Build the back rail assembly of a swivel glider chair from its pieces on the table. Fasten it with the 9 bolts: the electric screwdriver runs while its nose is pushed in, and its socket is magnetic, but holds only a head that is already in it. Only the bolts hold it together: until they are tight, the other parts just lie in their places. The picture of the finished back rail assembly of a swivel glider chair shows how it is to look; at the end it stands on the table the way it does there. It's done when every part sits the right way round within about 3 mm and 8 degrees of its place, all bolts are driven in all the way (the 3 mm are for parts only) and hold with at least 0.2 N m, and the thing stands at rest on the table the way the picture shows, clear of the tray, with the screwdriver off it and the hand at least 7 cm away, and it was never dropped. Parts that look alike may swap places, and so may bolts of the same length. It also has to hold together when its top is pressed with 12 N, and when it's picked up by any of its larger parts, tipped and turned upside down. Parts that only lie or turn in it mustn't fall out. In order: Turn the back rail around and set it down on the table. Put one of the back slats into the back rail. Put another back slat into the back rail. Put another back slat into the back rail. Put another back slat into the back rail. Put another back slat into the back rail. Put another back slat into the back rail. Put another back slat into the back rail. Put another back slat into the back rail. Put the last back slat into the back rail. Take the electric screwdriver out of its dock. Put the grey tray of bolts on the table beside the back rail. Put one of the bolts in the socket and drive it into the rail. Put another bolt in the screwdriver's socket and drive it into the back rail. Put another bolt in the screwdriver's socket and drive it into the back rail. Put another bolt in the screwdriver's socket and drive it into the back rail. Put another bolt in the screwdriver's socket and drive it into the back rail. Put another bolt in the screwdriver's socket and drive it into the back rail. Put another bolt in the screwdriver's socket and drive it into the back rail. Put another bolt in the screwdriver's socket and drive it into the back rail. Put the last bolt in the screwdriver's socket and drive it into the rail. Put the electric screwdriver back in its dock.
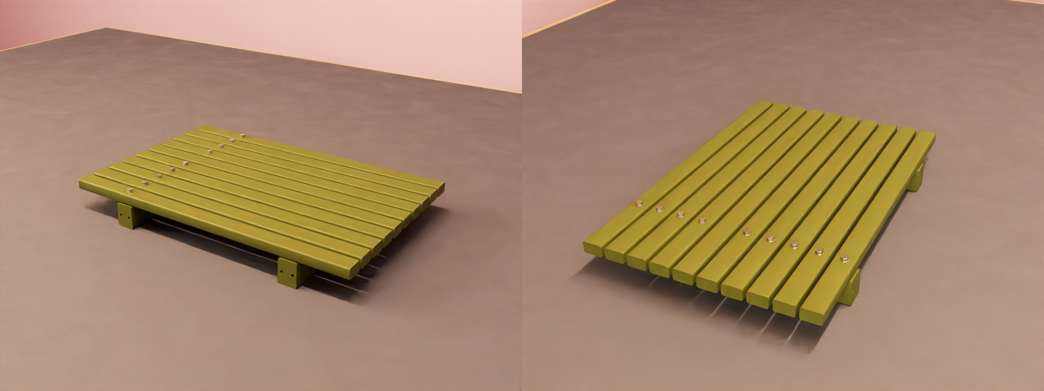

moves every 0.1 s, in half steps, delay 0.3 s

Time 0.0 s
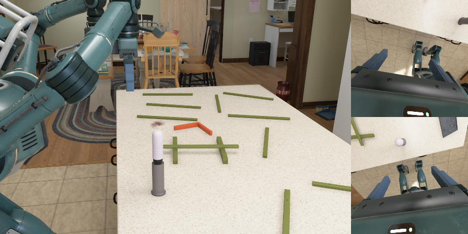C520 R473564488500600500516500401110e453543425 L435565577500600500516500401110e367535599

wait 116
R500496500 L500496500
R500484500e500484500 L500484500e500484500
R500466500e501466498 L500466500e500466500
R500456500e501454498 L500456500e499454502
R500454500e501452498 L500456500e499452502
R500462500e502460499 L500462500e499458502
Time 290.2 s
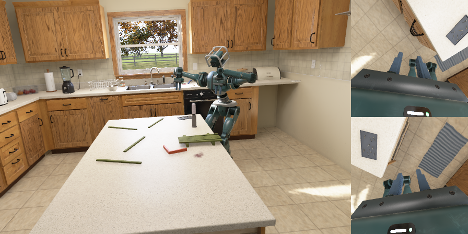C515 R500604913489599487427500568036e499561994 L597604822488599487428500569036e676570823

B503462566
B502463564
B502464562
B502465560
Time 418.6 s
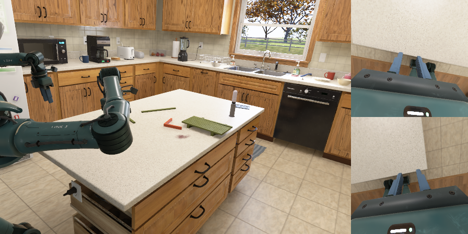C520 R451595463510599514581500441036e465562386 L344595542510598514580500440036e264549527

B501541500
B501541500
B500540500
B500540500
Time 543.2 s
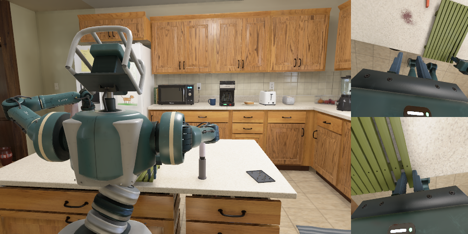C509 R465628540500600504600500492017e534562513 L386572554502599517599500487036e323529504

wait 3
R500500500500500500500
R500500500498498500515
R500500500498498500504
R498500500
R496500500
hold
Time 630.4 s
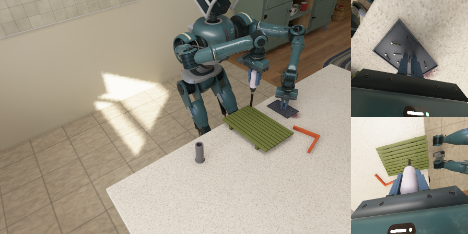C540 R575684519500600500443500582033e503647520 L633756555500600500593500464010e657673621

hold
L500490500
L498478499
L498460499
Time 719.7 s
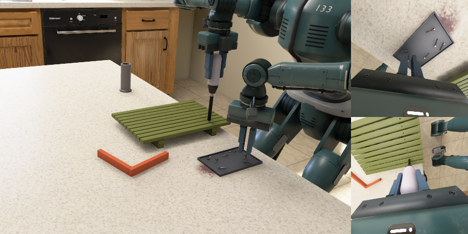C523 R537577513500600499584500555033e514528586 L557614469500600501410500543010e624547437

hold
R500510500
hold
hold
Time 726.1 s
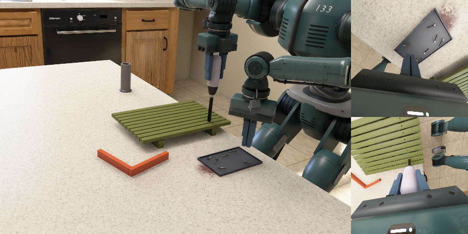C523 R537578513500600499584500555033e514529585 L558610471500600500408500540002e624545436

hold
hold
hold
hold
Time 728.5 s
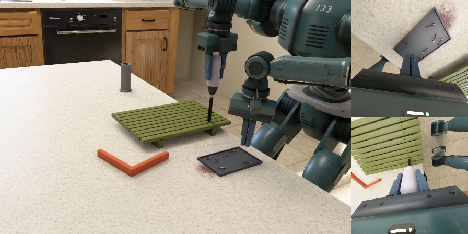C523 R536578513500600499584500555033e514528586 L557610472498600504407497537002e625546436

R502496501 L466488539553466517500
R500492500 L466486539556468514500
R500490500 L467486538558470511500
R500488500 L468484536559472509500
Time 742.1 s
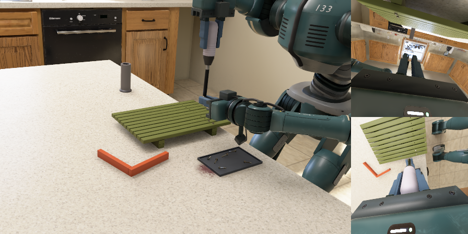C523 R530554504500600500583500555033e520516576 L529591503446512583416500446012e633579446

R504504508 L514516457473504499503
R508514525 L509522456456508498500
R514526540 L507526457443510498495
R520538552 L503526454438514497500
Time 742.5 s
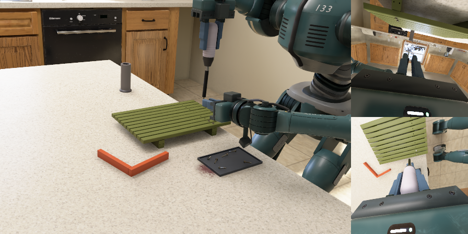C523 R530555504500600499584501555033e519517576 L532592498447518583416496447012e635578444

R522544556 L505526453437518496500
R518544548 L504526450437520493500
R511536532 L503524451438522491500
R506526515 L504522450442526489500
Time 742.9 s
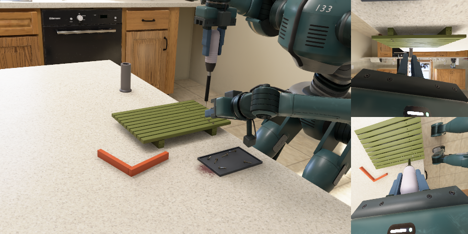C523 R534562513499600499584501555033e516520584 L533598488455552572411477461010e633566439

R502514504 L507520449443528488500
R499506502 L507518449444530483500
L508516448444532481500e449454516
L507518449449532480500
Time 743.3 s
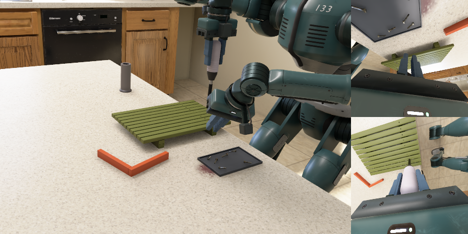C523 R536569519500600499584501555033e514525591 L534603477471583547404472490010e625555438

L506520454455530479500
L505526465465524483500
L502528478479516488500
L502528488489506494500
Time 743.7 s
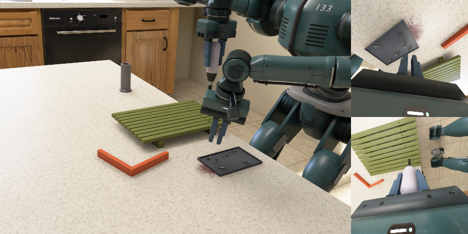C523 R535570519500600499584501555033e514525591 L536607465492599514403489522010e615546441

L502522497
L502510501500500500500
hold
hold
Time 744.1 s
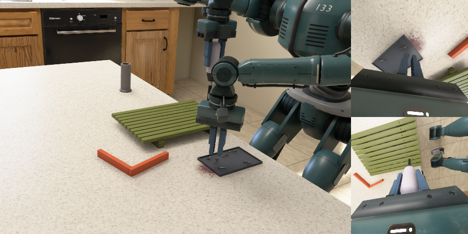C523 R535570519500600499584501555033e513525591 L536613461500600500405500532010e609545444

hold
hold
L500500500
hold
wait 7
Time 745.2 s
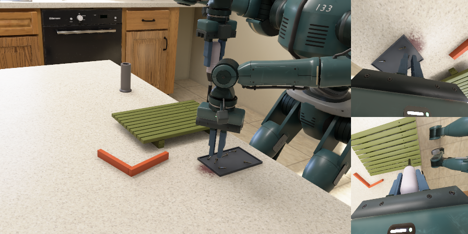C523 R535570519500600499584501555033e513525591 L536614461500600501405500533010e609546444

hold
hold
hold
hold
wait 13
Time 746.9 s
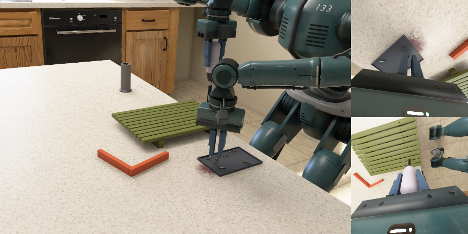C523 R535570519500600499584501555033e513525591 L536614461500600501405500533010e609546444

hold
hold
hold
hold
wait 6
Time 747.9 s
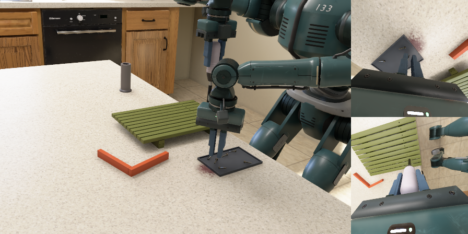C523 R535570519500600499584501555033e513525591 L536614461500600501405500533010e609546444

R498498499
R495502496
R495506493
R495506493
R495504496
R497504498
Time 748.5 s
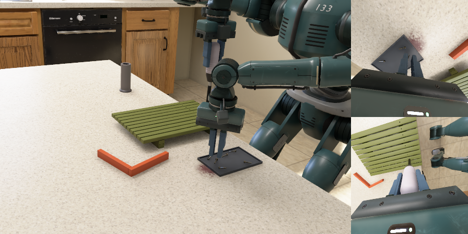C523 R535571519500600499584501555033e514525591 L536614461500600501405500533010e609546444

R498506499
R500506500
R502506501
R500506500
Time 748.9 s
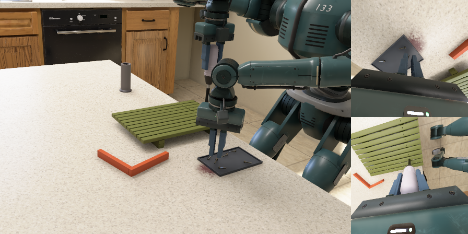C523 R534572518500600499584501555033e514526590 L536614461500600501405500533010e609546444

R500504500
R500504500
R502504501
R500502500
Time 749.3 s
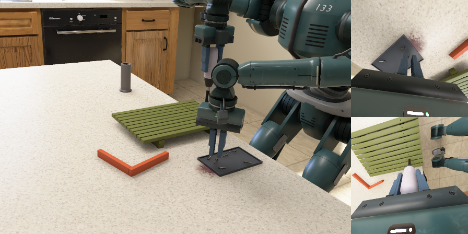C523 R534574518500600499584501555033e513527590 L536614461500600501405500533010e609546444

R500502500
R501502498
R500502500
R500502500
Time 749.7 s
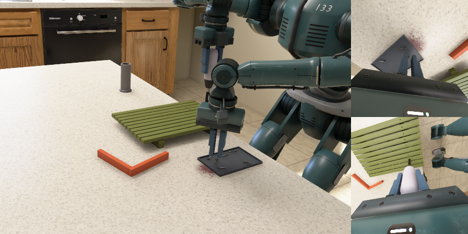C523 R534575518500600499584501555033e513527590 L536614461500600501405500533010e609546444

R500504500
R500504500
R500498500
hold
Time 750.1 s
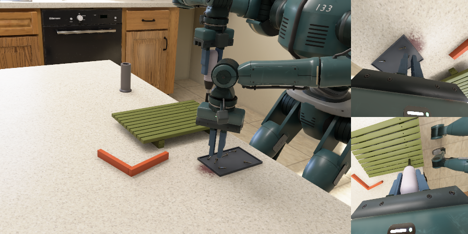C523 R534576518500600499584501555033e513528590 L536614461500600501405500533010e609546444

hold
hold
hold
hold
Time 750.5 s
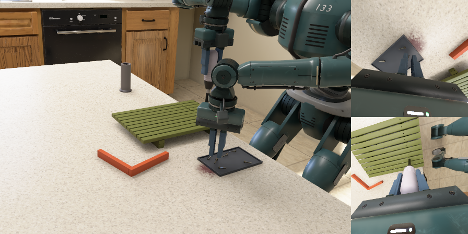C523 R534576518500600499584501555033e513528590 L536614461500600501405500533010e609546444

hold
hold
hold
hold
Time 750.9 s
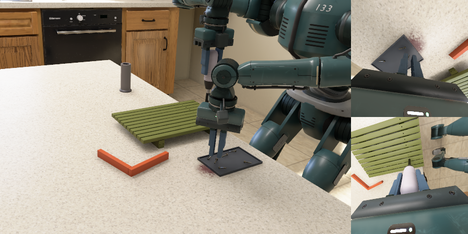C523 R534576518500600499584501555033e513528590 L536614461500600501405500533010e609546444

hold
hold
hold
hold
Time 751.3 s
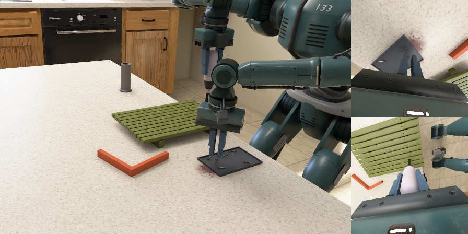C523 R534576518500600499584501555033e513528590 L536614461500600501405500533010e609546444

hold
hold
hold
hold
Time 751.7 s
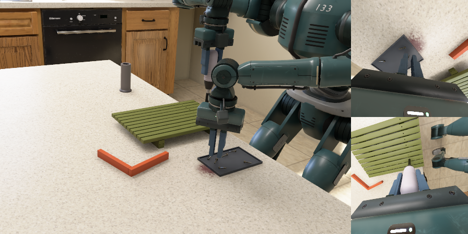C523 R534576518500600499584501555033e513528590 L536614461500600501405500533010e609546444

hold
R500502500
R500508500
R500512500
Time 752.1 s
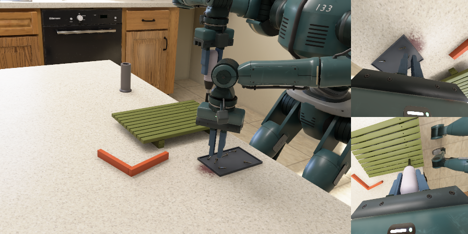C523 R534576518500600499584501555033e513528590 L536614461500600501405500533010e609546444

hold
hold
hold
hold
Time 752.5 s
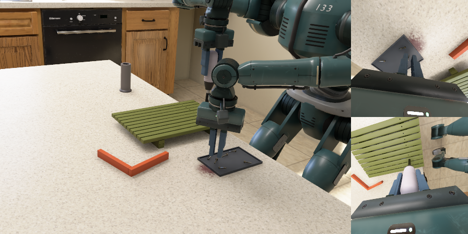C523 R534577518499600499584501555033e513528590 L537613461500600501405500533010e609546444

R500508500
R500510500
hold
hold
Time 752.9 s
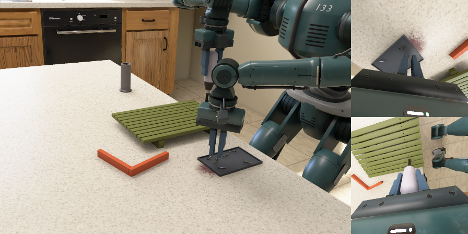C523 R534577518499600499584501555033e513528590 L537614461500600501405500533010e609546444

hold
hold
R500510500
hold
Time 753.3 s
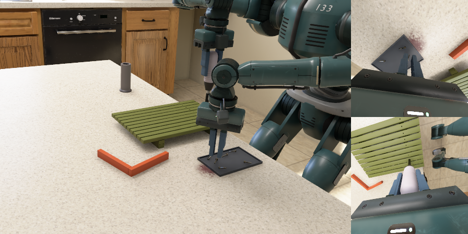C523 R534577518499600499584501555033e513528590 L537614461500600501405500533010e609546444

hold
hold
hold
R500510500
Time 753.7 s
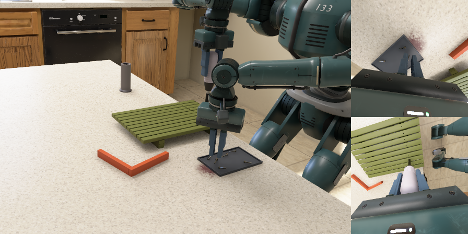C523 R534577518499600499584501555033e513528590 L537613461500600501405500533010e609546444

hold
hold
hold
hold
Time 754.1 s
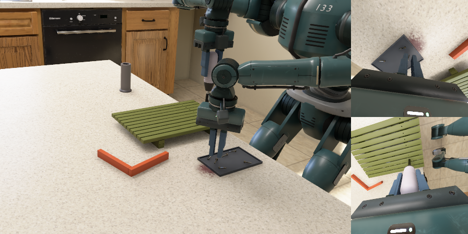C523 R534577518499600499584501555033e513529590 L537613461500600501405500533010e609546444

hold
R500510500
hold
hold
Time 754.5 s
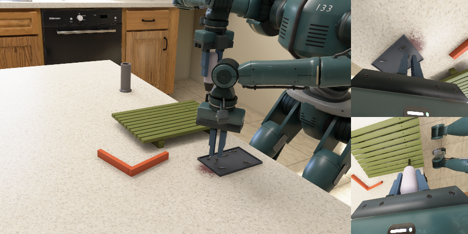C523 R534577518499600499584501555033e513529590 L537613461500600501405500533010e609546444

hold
hold
hold
R500510500
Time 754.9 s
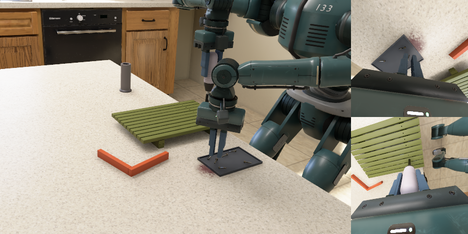C523 R534577518499600499584501555033e513529590 L537613461500600501405500533010e609546444

hold
hold
hold
hold
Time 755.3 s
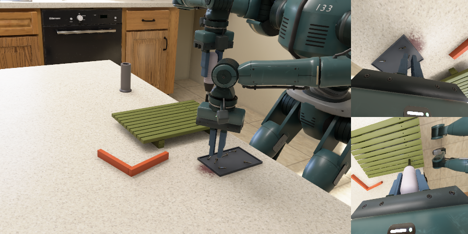C523 R534578518499600499584501555033e513529590 L537613461500600501405500533010e609546444

hold
R500510500
hold
hold
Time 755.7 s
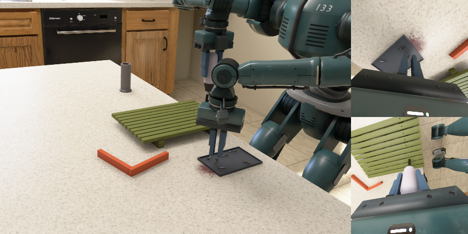C523 R534578518499600499584501555033e513529590 L537613461500600501405500533010e609546444

hold
hold
R500510500
hold
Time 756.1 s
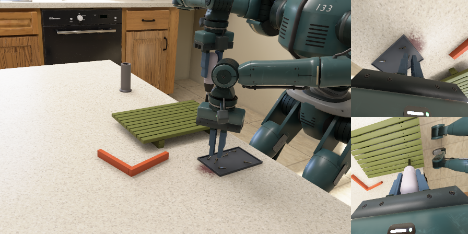C523 R534578518499600499584501555033e513529590 L537613461500600501405500533010e609546444

hold
hold
hold
R500510500
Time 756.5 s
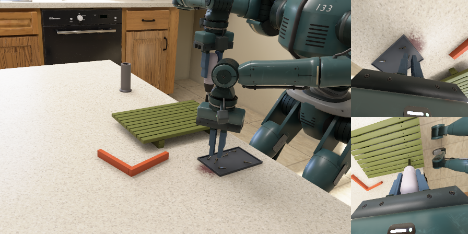C523 R534578518499600499584501555033e513529590 L537613461500600501405500533010e609546444

hold
hold
hold
L499502502
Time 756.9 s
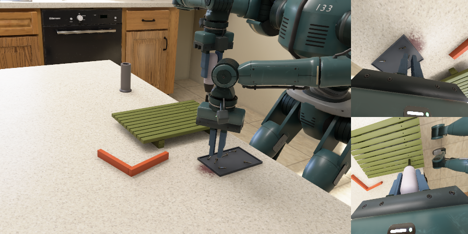C523 R534578518499600499584501555033e513529590 L537613461500600501405500533010e609546444

R500510500 L502506504500502500500
L502508507500504500500
L502508507500506500500
L501508508500506500500
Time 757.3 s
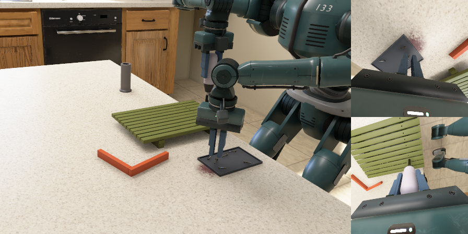C523 R534578518499600499583501555033e513529590 L536614461500600501405500533010e609546444

L501508508500504500500
L501510506
L500512500500502500500
L501512498
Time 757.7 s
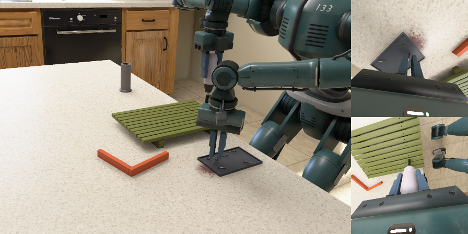C523 R534578518499600499584501555033e513529590 L537615463500600501407500536010e609547445

L500512500
L500512500
L499510502
L499510502
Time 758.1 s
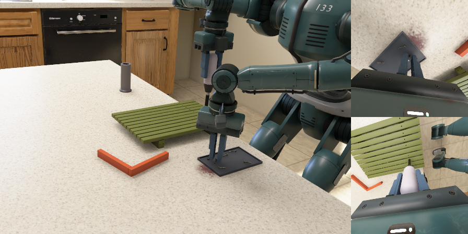C523 R534578518499600499584501555033e513529590 L537618463500600500407500538010e609548445

L499508502
L500508500
L498506499
L500500500
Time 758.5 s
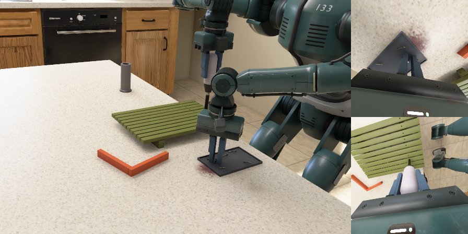C523 R534578518499600499584501555033e513529590 L537620464500600501407500537010e608549445

hold
hold
L498500499
hold
